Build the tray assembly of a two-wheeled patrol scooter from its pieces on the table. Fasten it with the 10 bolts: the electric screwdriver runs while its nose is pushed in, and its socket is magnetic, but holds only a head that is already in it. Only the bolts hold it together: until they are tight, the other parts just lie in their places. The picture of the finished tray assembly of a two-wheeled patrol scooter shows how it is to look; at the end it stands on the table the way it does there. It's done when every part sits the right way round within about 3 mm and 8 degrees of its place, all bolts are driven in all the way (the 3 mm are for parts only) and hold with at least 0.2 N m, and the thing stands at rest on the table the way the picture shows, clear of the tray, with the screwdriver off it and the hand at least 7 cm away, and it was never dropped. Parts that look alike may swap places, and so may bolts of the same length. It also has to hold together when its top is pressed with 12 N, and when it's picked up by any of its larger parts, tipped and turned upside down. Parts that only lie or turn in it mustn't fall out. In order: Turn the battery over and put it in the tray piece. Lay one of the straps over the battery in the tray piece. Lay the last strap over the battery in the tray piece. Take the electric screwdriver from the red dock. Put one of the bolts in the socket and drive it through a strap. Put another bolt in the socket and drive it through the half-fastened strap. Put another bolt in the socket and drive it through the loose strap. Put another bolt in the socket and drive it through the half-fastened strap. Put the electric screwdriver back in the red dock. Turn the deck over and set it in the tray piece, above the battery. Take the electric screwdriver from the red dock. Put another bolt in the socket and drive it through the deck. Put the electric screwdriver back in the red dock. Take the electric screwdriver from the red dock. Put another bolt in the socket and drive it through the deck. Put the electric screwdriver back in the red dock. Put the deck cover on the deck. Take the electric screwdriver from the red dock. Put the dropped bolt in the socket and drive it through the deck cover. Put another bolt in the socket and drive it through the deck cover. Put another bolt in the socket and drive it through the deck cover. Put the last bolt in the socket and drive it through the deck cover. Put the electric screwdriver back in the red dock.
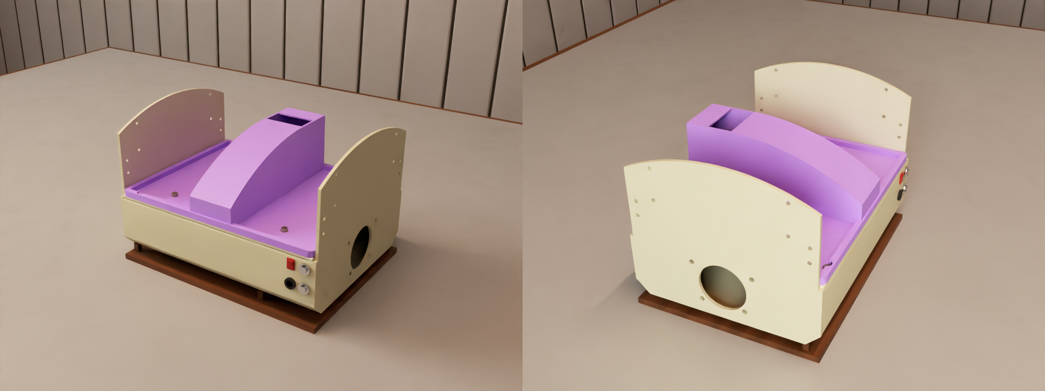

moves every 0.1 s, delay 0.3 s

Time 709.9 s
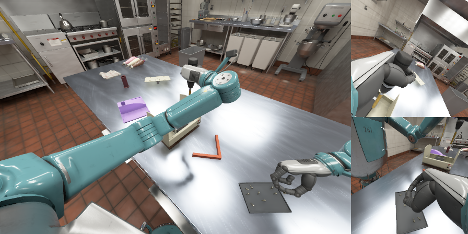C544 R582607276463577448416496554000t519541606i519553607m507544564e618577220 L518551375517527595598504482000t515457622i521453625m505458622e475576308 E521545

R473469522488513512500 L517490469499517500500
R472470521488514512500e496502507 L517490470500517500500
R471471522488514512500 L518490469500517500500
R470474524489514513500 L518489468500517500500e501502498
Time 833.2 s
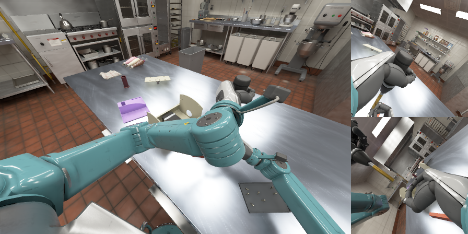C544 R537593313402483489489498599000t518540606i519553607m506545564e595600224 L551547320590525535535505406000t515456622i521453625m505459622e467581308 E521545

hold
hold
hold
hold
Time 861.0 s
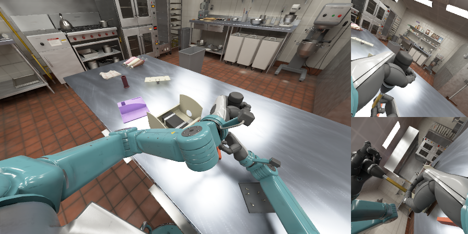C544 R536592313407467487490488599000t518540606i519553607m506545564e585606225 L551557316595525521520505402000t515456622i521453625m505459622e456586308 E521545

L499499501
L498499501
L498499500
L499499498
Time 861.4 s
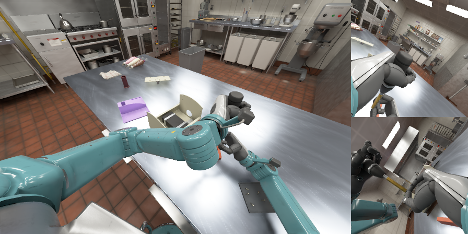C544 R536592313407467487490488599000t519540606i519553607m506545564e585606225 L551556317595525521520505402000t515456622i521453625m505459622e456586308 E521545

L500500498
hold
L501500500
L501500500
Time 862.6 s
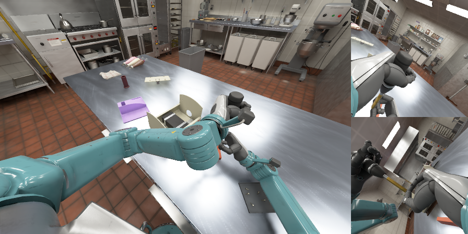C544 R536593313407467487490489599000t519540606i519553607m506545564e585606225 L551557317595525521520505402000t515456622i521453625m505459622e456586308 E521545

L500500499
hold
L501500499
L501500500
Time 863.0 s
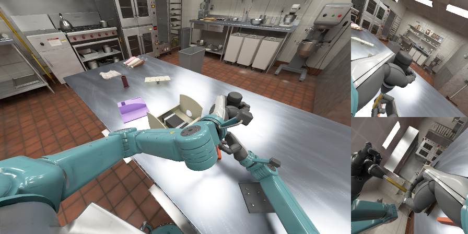C544 R536592313407467487490489599000t519540606i519553607m506545564e585606225 L551557317595525521520505402000t515456622i521453625m505459622e456587308 E521545

L500498500
L500495500
L500492500
L500490500e503493504
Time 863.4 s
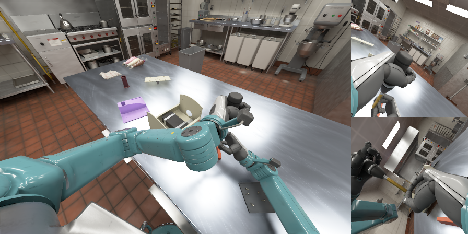C544 R536593313407467487490489599000t518540606i519553607m506545564e585606225 L551557317595525521520505402000t515456622i521453625m505459622e456587308 E521545

L500490502
Rt499502499i500498499 L501491504
L501494503
L500500499
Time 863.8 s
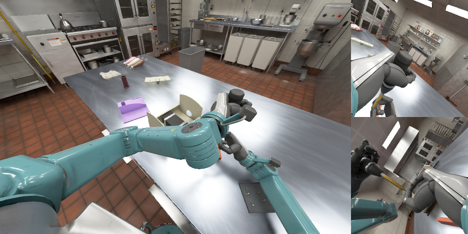C544 R536593313407467487490488599000t519541605i519552607m506545564e585606225 L551554317595524521520505402000t515456622i521453625m505459622e457586308 E521545

L499503498
hold
hold
hold
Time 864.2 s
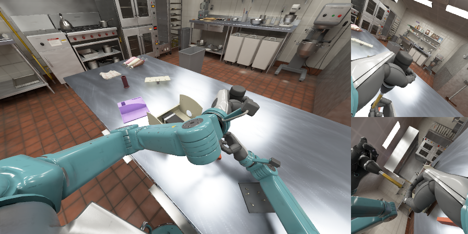C544 R536593313407467487490488599000t518541605i519552606m506545564e585606225 L551553317595525521520505402000t515456622i521453625m505459622e458584309 E521545

hold
hold
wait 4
L500499500
hold
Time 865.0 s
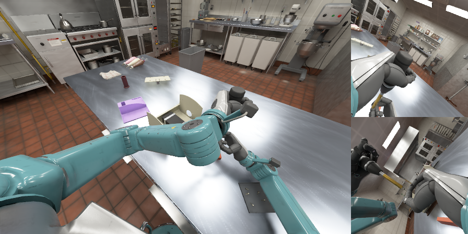C544 R536593313407467487490488599000t518541605i519552606m506545564e585606225 L551553317595525521520505402000t515456622i521453625m505459622e458585309 E521545

hold
hold
hold
hold
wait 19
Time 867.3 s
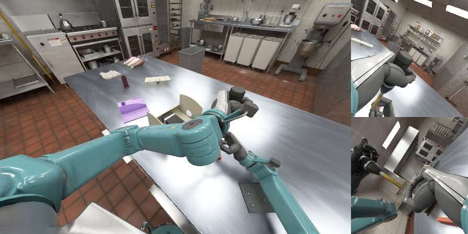C544 R536593313407467487490488599000t518541605i519552606m506545564e585606225 L551553317595525521520505402000t515456622i521453625m505459622e458585309 E521545

hold
hold
hold
hold
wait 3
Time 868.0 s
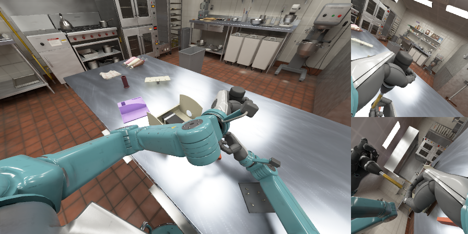C544 R536593313407467487490488599000t518541605i519552606m506545564e585606225 L551553317595525521520505402000t515456622i521453625m505459622e458585309 E521545

hold
hold
hold
hold
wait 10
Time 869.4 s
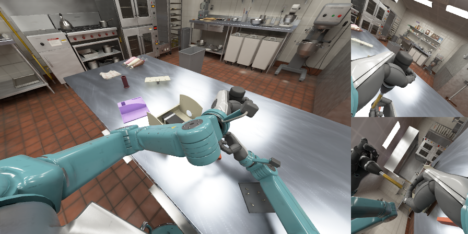C544 R536593313407467487490488599000t518541605i519552606m506545564e585606225 L551553317595525521520505402000t515456622i521453625m505459622e458585309 E521545

hold
hold
hold
hold
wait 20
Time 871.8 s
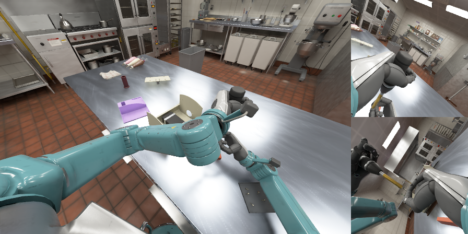C544 R536593313407467487490488599000t518541605i519552606m506545564e585606225 L551553317595525521520505402000t515456622i521453625m505459622e458585309 E521545

hold
hold
hold
hold
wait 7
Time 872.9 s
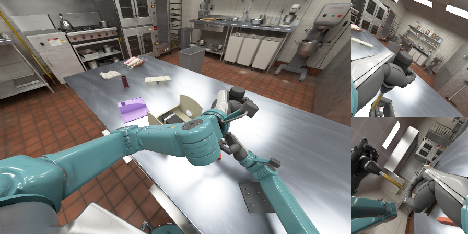C544 R536593313407467487490488599000t518541605i519552606m506545564e585606225 L551553317595525521520505402000t515456622i521453625m505459622e458585309 E521545

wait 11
Li496534476
R506502497t500501500i500499500m500500501 L497499504500498501500
R515506494t500498501i500503501m500500502 L492498510500494501500
R520501493500501497500t500494501i499507501m500499507 L486497516500489500500
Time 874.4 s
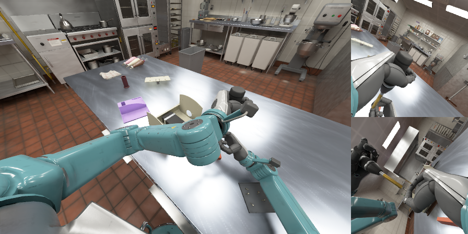C544 R536593313407467487490488599000t518541605i519552606m506545564e585606225 L551553317595525521520505402000t515456622i521453625m505459622e458585309 E521545

R518489493500502492500t500493501i499507501m500499505 L482496522500485500500e501497502
R512472495500504484500m500500503 L480496526500483501500
R505457499500507476500m500500502 L480496527500482501500
R504450500500509472500m500500502 L480498526500482500500e503495503
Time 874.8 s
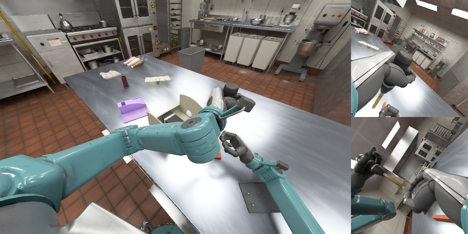C544 R542593311405470488491489599000t518538606i519556607m506544569e588605223 L547552323592524531531505405000t515456622i521453625m505459622e457585309 E521545

R508451500500509471500m500500502 L480499525500482500500
R515459501499508471500m500500502e551430502 L480500525500482501500
R523468503498508471500m500500502 L480500526499482501500
R533479506497509471500m500500502 L479500527499482500500
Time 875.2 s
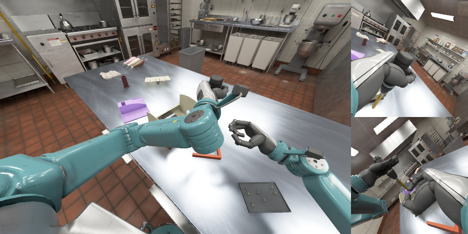C544 R545577311400505498498492600002t518534607i518559608m506543571e606593219 L538551336581524554554505416000t515456622i521453625m505459622e458583310 E521545

R541488508496509472500 L479500526500483500500e501495505
R545496510495509472500 L480500526500483501500
R546502510495509471500 L482499528500482501500
R544506511494508471500 L483498528500482500500
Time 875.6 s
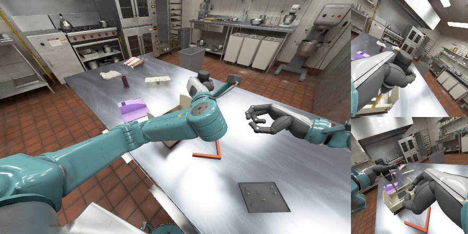C544 R557567313412547509507494600003t518534607i518559608m507543574e623566219 L528552348564524573574505433000t515456622i521453625m505459622e459582311 E521545

R543511512492508472500 L483499526499482500500e510497498
R541513512491509472500 L482500526499483501500
R540515512491509471500 L481500528500483501500e510497498
R539515512492508472500 L481500528500483500500
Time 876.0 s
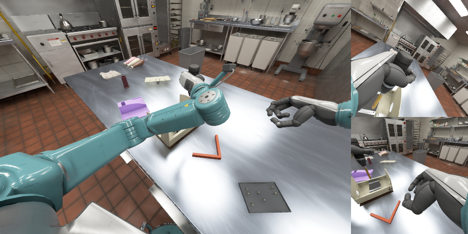C544 R577569318440579513518498598003t518534607i518559608m507543574e626554221 L520551360543524587589505455000t515456622i521453625m505459622e460579312 E521545

R539516512492508473500 L482502526499483500500
R532514510493507477500 L483500526500482500500e516493499
R522511507494504483500 L482500528500482500500
R512507504496502490500 L482499528500483500500
